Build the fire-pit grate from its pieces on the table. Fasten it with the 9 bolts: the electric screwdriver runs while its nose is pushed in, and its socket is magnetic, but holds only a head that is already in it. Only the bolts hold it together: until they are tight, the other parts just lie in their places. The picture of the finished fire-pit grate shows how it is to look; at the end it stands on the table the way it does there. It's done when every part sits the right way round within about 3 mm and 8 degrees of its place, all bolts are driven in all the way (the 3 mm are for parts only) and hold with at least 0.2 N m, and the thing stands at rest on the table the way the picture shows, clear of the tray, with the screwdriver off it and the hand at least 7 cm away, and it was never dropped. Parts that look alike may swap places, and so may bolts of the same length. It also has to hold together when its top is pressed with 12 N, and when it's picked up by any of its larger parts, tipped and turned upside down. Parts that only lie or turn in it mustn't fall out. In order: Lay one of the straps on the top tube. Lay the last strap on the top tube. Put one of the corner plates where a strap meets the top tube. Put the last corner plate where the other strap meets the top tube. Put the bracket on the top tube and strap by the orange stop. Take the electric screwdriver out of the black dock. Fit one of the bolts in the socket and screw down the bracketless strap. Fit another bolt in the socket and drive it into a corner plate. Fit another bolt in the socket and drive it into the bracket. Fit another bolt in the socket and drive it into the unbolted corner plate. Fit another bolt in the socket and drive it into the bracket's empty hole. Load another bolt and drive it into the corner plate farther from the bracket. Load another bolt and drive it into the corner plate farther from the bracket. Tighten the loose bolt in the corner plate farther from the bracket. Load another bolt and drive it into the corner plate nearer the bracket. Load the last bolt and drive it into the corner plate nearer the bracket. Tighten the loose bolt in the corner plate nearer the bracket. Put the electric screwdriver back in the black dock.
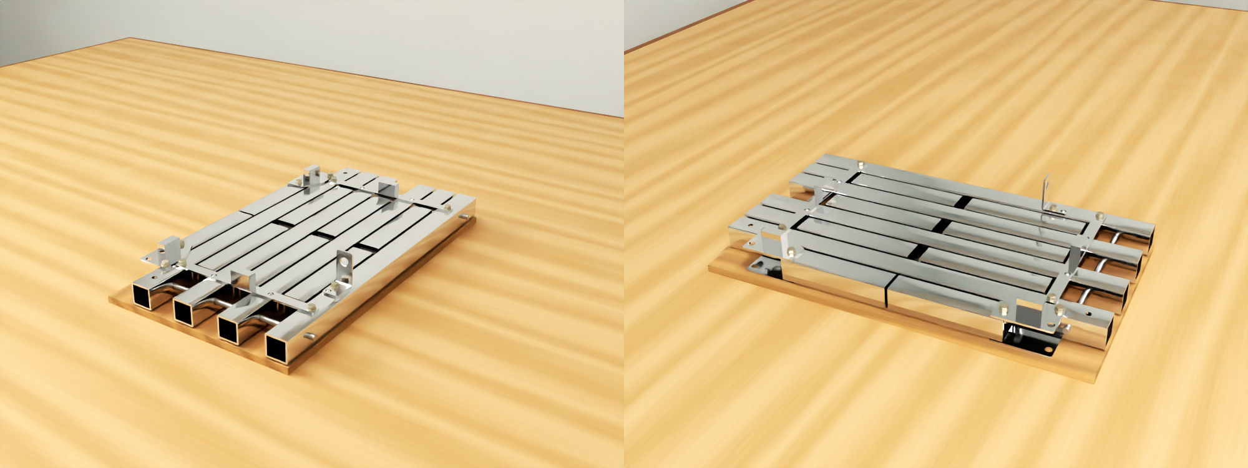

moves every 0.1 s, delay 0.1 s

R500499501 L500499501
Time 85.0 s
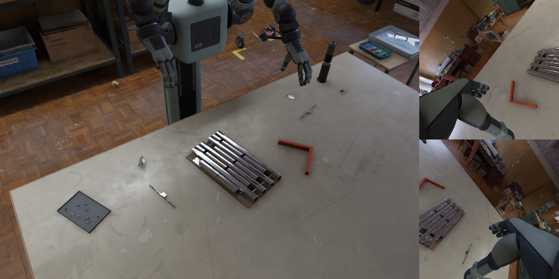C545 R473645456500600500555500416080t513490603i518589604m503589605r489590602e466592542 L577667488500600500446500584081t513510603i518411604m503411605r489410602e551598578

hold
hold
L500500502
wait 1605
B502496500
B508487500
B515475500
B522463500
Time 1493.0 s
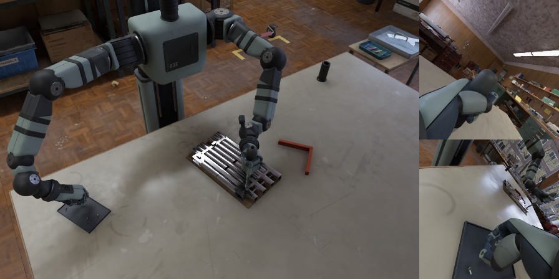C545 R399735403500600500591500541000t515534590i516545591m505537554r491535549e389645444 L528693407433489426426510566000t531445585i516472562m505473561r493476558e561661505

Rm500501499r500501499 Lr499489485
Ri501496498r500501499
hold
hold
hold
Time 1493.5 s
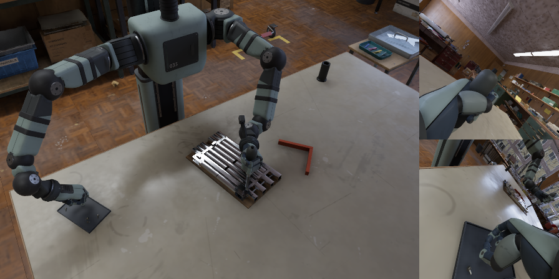C545 R399735403500600500591500541000t515533590i516544591m505537554r491536548e389645444 L528693407433489426426510566000t531445585i516472562m505473561r493476558e561661505

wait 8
Lt498494496
Lm501490487
hold
hold
hold
hold
Lm500490487
hold
hold
R502498503 L500497502
R509494507500499500500 L496487501502500502500
R518490511500497500500 L490476498504501505500
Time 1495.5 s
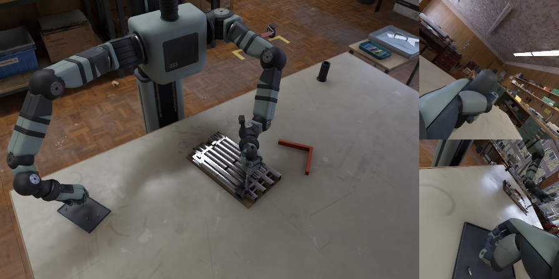C545 R401734404500600500591500542000t515533590i516544591m505537554r491536548e390644444 L527690406433489426426507566000t531445585i516472562m505473561r493476558e562660505

R530491518499495500500 L476470495507502510500
R539496524499494499500 L463472492512502515500
R545499527499492499500 L454484491516503519500m499490487
R548501528499490499500 L453499492518503522500
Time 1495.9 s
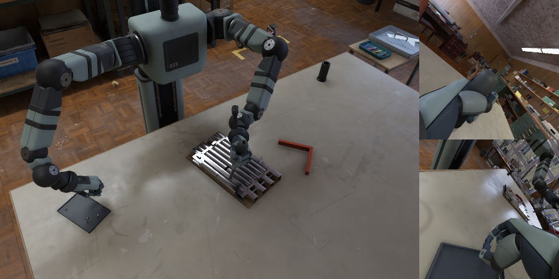C545 R415733412501600499587500550000t515533590i516544591m505537554r491536548e402633441 L514682403433486427429483568000t531445585i516472562m505473561r493476558e560650504

R549501528499489499500 L459519493519503524500t497493496
R549499527498489498500e536486497 L468532495519503524500
R549499527498489498500 L474540496519504524500
R549499527499490499500 L476541497518504524500
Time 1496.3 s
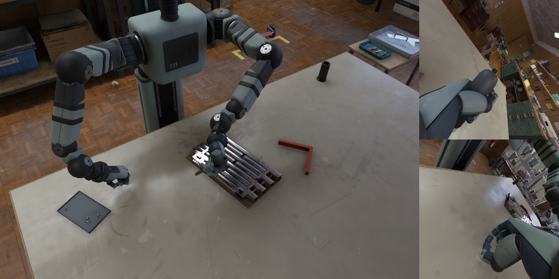C545 R436733423503600496578500563000t515533590i516544591m505537554r491536548e418626440 L499693400435482426446443561000t531445585i516472562m504473561r493476558e556659501

R546501526499491499500 L478544498518503523500m500490486
R543501524499492499500 L478545499517503521500
R537502521499493499500 L479541501514503517500
R532503519499495499500 L480534503511502513500
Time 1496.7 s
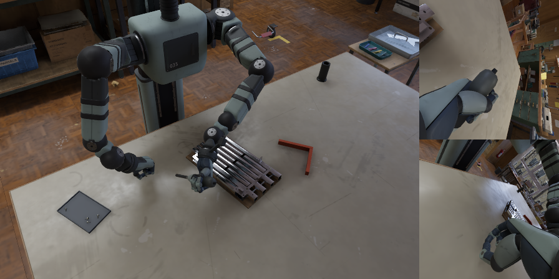C545 R454734433504600496570500572000t515533590i516544591m505537554r491536548e432624440 L490712398437480425470417547000t531445585i516472562m504473561r493476558e549673499

R525506516499496499500 L482525506507501509500m501490486
R518509512 L483517510505501506500
R509510507500499500500 L486511511
R502509503 L489506510
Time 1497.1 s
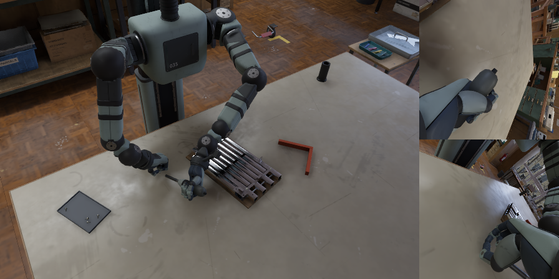C545 R462738437505600495567500574000t515533590i516544591m505537554r491536548e438626440 L482721402438479424480411541000t531445585i516472562m505473561r493476558e545679499

R500505501 L494502507
hold
hold
hold
hold
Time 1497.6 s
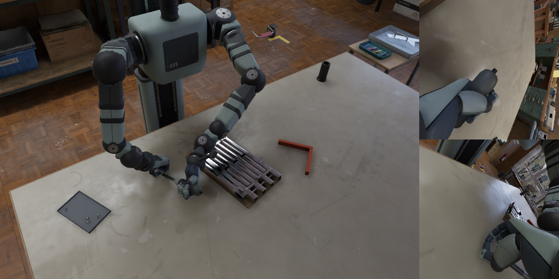C545 R462739437505600495567500574000t515533590i516544591m505537554r491536548e439628440 L481722403438479424479411541000t531445585i516472562m505473561r493476558e545679499

Lr498489485
Lm500490486
hold
Lr499489485
hold
hold
hold
hold
hold
hold
hold
hold
Lm499490487r500489485
hold
hold
hold
hold
Lm500490486
hold
Lr499489485
Li501491483
Lm501490486
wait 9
Lt498494496
Li502491482m500490486
hold
Rt501503499
hold
hold
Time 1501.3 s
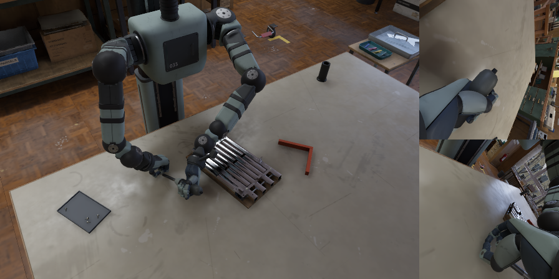C545 R462739437505600495567500574000t515533590i516544591m505537554r491536548e439627440 L481722403438479424479411541000t531445585i516472562m505473561r493476558e545679499

hold
hold
hold
hold
hold
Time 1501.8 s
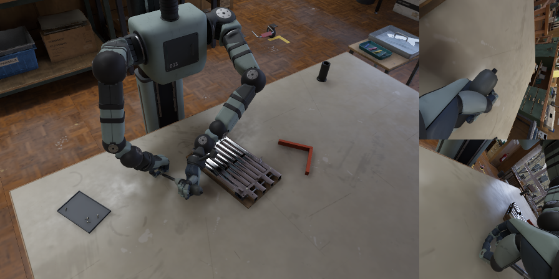C545 R462739437505600495567500574000t515533590i516544591m505537554r491536548e439627440 L481722403438479424479411541000t531445585i516472562m505473561r493476558e545679499

hold
hold
hold
hold
Rt500503499
hold
Lm499490486
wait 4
Lr498489485
Lm500490486
hold
Lr499489485
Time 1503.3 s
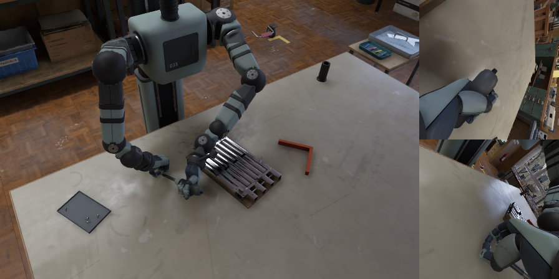C545 R462739437505600495567500574000t515534590i516544591m505537554r491536548e439627440 L481722403438479424479411541000t531445586i516472562m504473561r492476558e545679499

Lt497493496m501490486
hold
hold
hold
hold
Lr500489485
Lt498493496
hold
hold
hold
hold
hold
hold
hold
hold
Lr499489485
hold
hold
Lm500490487
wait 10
Lm499490486
Lr498489485
hold
Li502491483
L499499503
L497501504m500490486
L496503505r499489485
L495502506t497493495
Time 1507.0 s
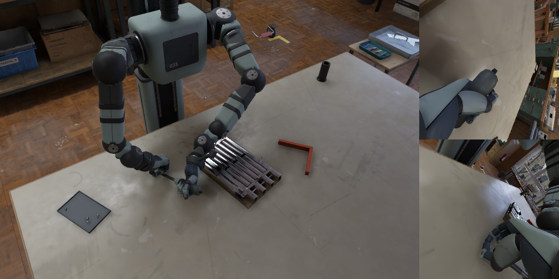C545 R462739437505600495567500574000t515534590i516544591m505537554r491536548e439627440 L481722404438479424479411541000t531445586i516472562m504473561r492476558e545680499

L495501506m501490486r500489485
L495500506
L495500505
L495500505
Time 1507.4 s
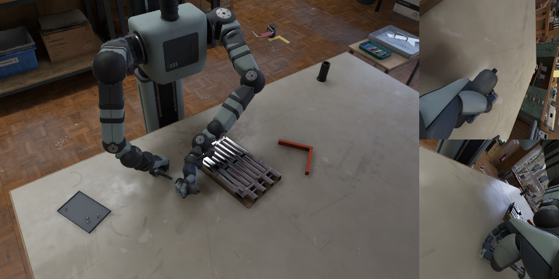C545 R461739437505600495567500574000t516533590i516544591m505537554r491536548e439627440 L479723405438479424479411541000t531445585i516472562m505473561r493476558e544680499

L494500505
L494500506
L494499507t497494497
R501499500 L494498506
